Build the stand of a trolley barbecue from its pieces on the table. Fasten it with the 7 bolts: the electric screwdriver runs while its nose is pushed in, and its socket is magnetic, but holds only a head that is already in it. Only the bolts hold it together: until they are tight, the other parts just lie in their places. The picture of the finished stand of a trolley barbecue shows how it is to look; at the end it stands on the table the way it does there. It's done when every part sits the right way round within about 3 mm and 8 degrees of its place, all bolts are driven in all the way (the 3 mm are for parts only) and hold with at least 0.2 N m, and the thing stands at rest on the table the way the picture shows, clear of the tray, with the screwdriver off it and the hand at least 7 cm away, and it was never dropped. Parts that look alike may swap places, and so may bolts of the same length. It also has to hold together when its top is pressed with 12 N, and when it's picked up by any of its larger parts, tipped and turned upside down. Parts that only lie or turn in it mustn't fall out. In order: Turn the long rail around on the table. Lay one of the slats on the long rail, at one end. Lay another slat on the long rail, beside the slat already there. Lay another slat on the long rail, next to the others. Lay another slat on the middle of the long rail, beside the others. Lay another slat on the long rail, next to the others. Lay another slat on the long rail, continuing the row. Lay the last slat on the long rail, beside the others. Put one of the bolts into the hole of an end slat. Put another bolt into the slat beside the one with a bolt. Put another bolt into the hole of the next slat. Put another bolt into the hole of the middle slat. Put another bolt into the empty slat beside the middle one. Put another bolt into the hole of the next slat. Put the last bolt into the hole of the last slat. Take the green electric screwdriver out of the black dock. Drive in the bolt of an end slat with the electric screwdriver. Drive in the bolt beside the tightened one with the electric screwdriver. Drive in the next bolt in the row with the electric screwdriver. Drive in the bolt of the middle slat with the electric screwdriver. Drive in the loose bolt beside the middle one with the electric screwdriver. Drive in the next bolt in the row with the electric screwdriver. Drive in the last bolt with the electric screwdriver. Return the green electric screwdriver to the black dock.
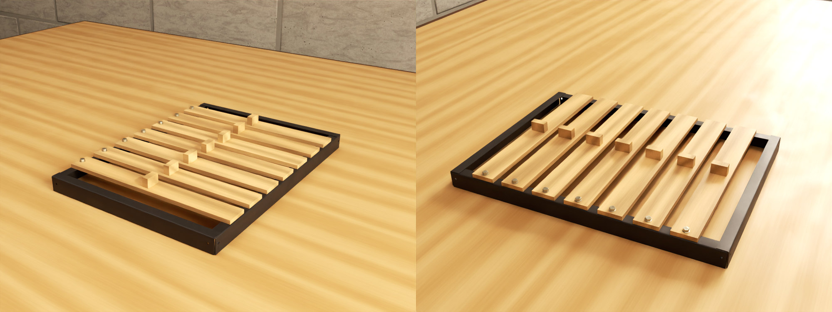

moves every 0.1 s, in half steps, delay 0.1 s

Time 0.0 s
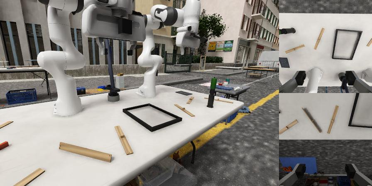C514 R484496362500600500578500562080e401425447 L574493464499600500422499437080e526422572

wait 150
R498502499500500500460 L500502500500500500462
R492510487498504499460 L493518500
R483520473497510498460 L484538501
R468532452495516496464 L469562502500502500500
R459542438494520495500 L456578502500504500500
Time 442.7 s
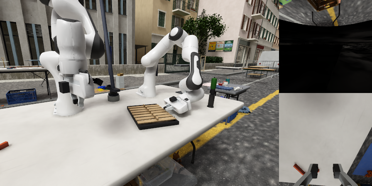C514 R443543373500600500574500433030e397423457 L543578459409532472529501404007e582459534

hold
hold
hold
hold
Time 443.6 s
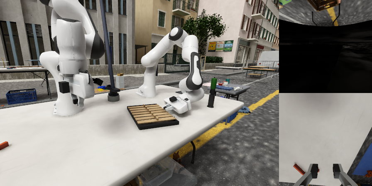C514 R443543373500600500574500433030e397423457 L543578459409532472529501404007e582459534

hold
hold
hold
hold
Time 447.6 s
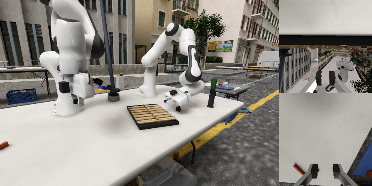C514 R443543373500600500574500433030e397423457 L546567468411539477525500403016e573444543

L536498606505516476496
L539496606505518476500
L544494605504518478500
L551494602504516481500
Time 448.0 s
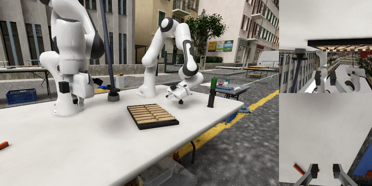C514 R443543373500600500574500433030e397423457 L554566490417554487515500401014e563434550

L552496601504518481500
L554496599503518482500
L556494599502516484500
L563496594502516487500
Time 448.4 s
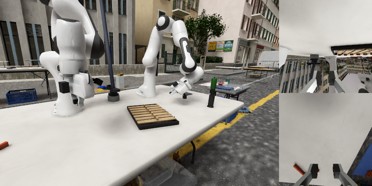C514 R443543373500600500574500433030e397423457 L565565511424564496504499400014e557430557

L570498587501516488500
L575502583502516491500
L577502584502516491500
L576504586500518490500
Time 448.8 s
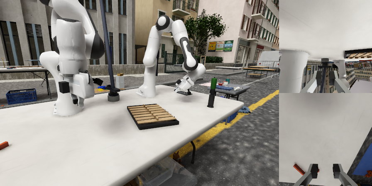C514 R443543373500600500574500433030e397423457 L580564529429570504494499400014e558429562

L575504583500518487500
L574504585500516487500
L571504589499516484500
L566504596498516479500
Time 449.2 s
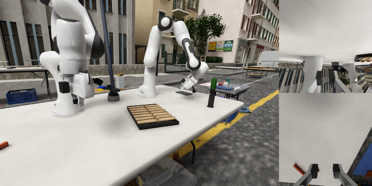C514 R443543373500600500574500433030e397423457 L595565546436576511482499402014e560430566

L562504595495516474500
L559504596493516470500
L554508599492516467500
L550510601490516463500
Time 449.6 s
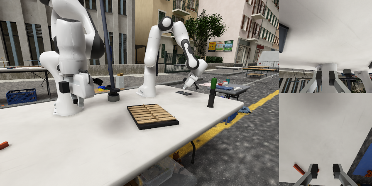C514 R443543373500600500574500433030e397423457 L608566566452587513471499404014e557428571

L544510605488516459500
L542510605486514458500
L538510603485514457500
L534522595484514461500e518510540
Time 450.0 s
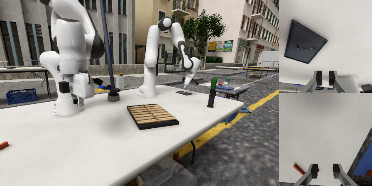C514 R443543373500600500574500433030e397423457 L618568587479598507461499408014e555427578

L526544579487512468500
L517558555491506478500
L507554528498502489500
L504536511
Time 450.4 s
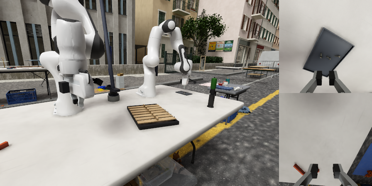C514 R443543373500600500574500433030e397423457 L623576601499600499455499411014e565432585

L502518501
hold
hold
hold
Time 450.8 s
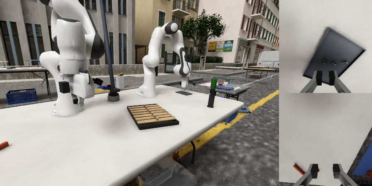C514 R443543373500600500574500433030e397423457 L623580602500600500455500411014e567433586

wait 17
L497504500
L491514506500496500500
L487524508
L488526506500496500500
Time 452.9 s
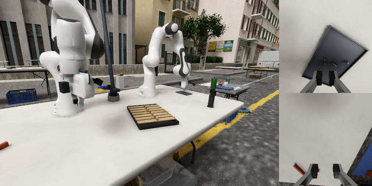C514 R443543373500600500574500433030e397423457 L621582603500600500456500410014e569435587

L493522502
L498514503498498499500
L500508503
L502504501
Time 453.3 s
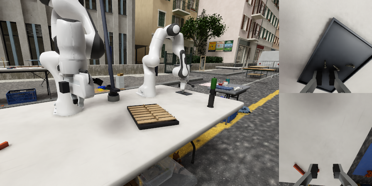C514 R443542373500600500574500433030e397423457 L620585604500600500458500409014e572437588

L500504500
hold
L501502498
L508500496
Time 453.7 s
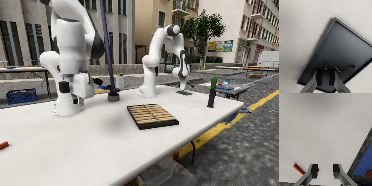C514 R443543373500600500574500433030e397423457 L621586604500600499458500409014e572437589

L512500494
L514498495
L511500496
hold
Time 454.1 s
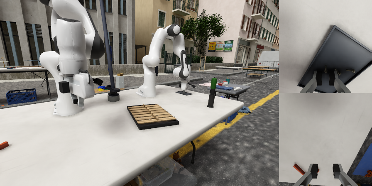C514 R443543373500600500574500433030e397423457 L623586603500600499458499409014e573438588

hold
L500500500
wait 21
L500500500500500500496
hold
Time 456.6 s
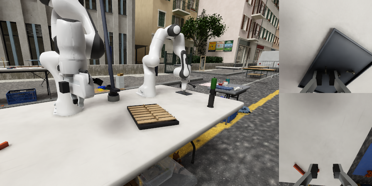C514 R443543373500600500574500433030e397423457 L623586602500600499458500409014e573438588

L500500500500500500496
L500500500500500500497
hold
hold
hold
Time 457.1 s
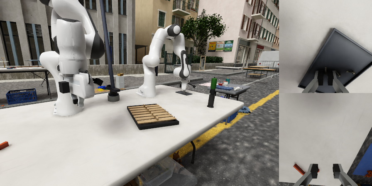C514 R443543373500600500574500433030e397423457 L623586602500600499458500409007e573438588

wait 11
L500498500
L501482498
L500462493502500501500
L491442476506496509500
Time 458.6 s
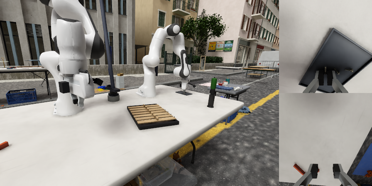C514 R443542373500600500574500433030e397423457 L624582602500600500458500409007e570435586

L473436455509492522500
L457450434512490531500
L443474418516488539500
L436486405517486545500
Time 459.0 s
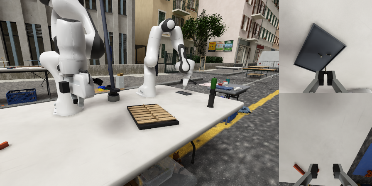C514 R443542373500600499574500433030e397423457 L615573589481598507464500407007e559428577

L439486400515486543500
L439488400512486541500
L442490403510484537500
L444492404507484535500
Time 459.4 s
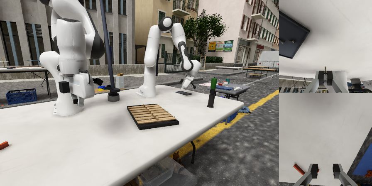C514 R443543373500600500574500433030e397423457 L604570571456589512473500404007e557428572

L446492405505486531500
L444494404504486525500
L444492401502484521500
L442494400500484517500
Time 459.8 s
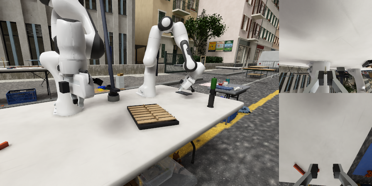C514 R443543373500600499574500433030e397423457 L591568549437577509485500401007e559429564

L442496403499484514500
L442498403500484513500
L442498403499484512500
L442498400499484512500e505506479
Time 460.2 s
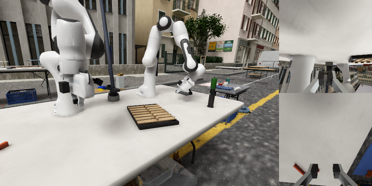C514 R443543373500600500574500433030e397423457 L579567529430572503496500400007e558430559

L444498401499484512500
L445498400498484516500
L446498401497484518500
L446500401496484519500
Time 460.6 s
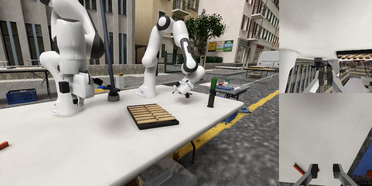C514 R443543373500600500574500433030e397423457 L567567508424564495507501400007e560432554

L446500401496484519500
L446502401496482522500
L444502401495482524500
L442500400494484525500
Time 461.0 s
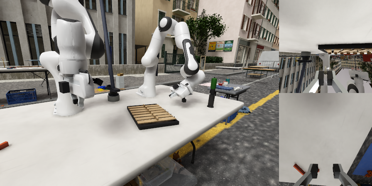C514 R443542373500600499574500433030e397423457 L556567488416552485518501402007e565437547

L442500400492484524500
L447508411492484524500
L449516430493488522500
L458524456494492518500
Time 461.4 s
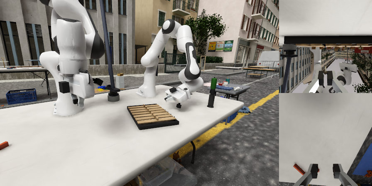C514 R443542373500600499574500433030e397423457 L546568471411539476527500404007e570443541

L468526476496494512500
L484518491e522524494
hold
hold
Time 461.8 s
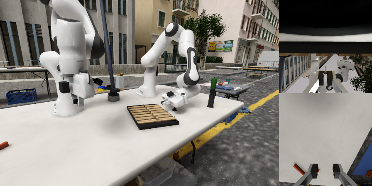C514 R443542373500600499574500433030e397423457 L540571467409532472529500404007e576450537

L497500500499500502500
hold
L500502500500500500500
hold
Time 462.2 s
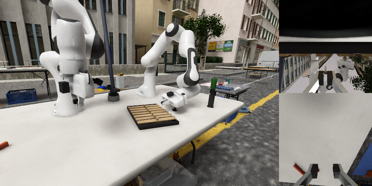C514 R443543373500600500574500433030e397423457 L540572467409531472529500404007e576450537

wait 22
L500508503
L502522504
L502528504
L502526504
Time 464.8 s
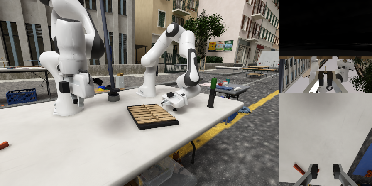C514 R443543373500600500574500433030e397423457 L540575467409531472529500404007e578453536

L502516504
hold
hold
hold
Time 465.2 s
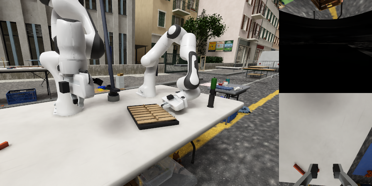C514 R443542373500600499574500433030e397423457 L541577468409531472529500404007e579454535

hold
hold
hold
hold
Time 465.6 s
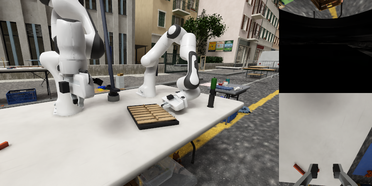C514 R443543373500600500574500433030e397423457 L541577468409531472529500404007e579454535

hold
hold
hold
hold
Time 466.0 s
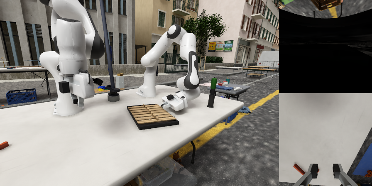C514 R443543373500600500574500433030e397423457 L541577468409531472529500404007e579454535

hold
hold
hold
hold
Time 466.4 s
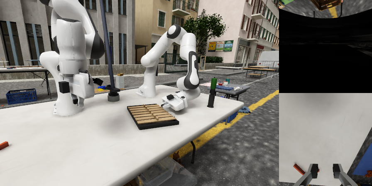C514 R443543373500600500574500433030e397423457 L541577468409531472529500404007e579454535

hold
hold
hold
hold
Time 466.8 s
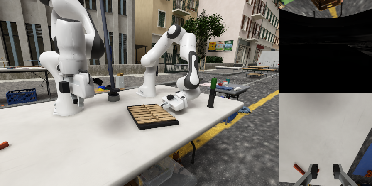C514 R443543373500600500574500433030e397423457 L541577468409531472529500404007e579454535

hold
hold
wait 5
L498500499498500503500
L498502499495500504500
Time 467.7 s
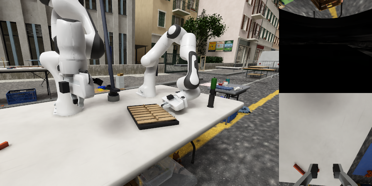C514 R443543373500600500574500433030e397423457 L541577468409531472529500404007e579454535

hold
L500504500499500502500
hold
hold
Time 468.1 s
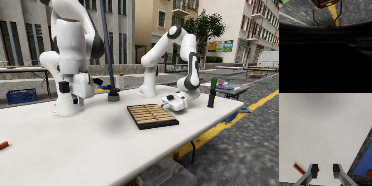C514 R443543373500600500574500433030e397423457 L541578468409529472529499404007e580455535

hold
hold
hold
hold
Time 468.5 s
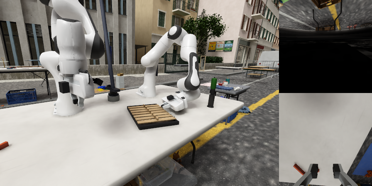C514 R443543373500600500574500433030e397423457 L541578468409529472529499404007e580456535

hold
hold
hold
hold
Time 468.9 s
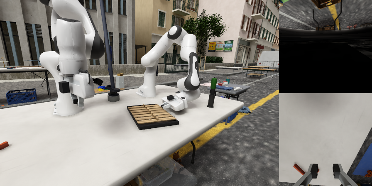C514 R443543373500600500574500433030e397423457 L541578468409529472529499404007e580456535

hold
hold
hold
hold
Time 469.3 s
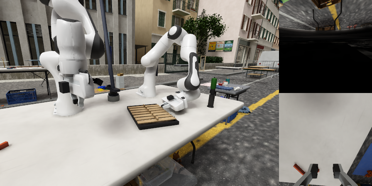C514 R443543373500600500574500433030e397423457 L541578468409529472529499404007e580456535

hold
hold
hold
L498502499
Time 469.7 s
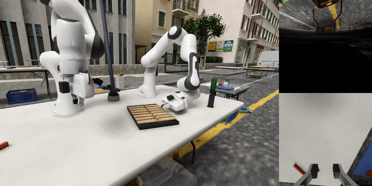C514 R443543373500600500574500433030e397423457 L541578468409529472529499404007e580456535

L498504499
L498504499
hold
hold
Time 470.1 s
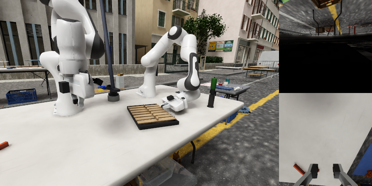C514 R443543373500600500574500433030e397423457 L541578468409529472529499404007e580456535

hold
hold
hold
hold
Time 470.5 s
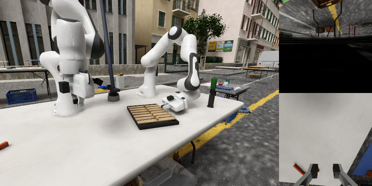C514 R443543373500600500574500433030e397423457 L541578468409529472529499404007e580456535

hold
hold
hold
hold
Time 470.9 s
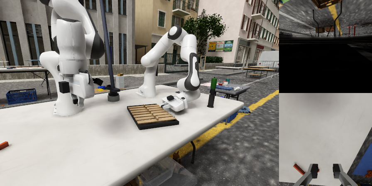C514 R443543373500600500574500433030e397423457 L541578468409529472529499404007e580456535

hold
hold
hold
hold
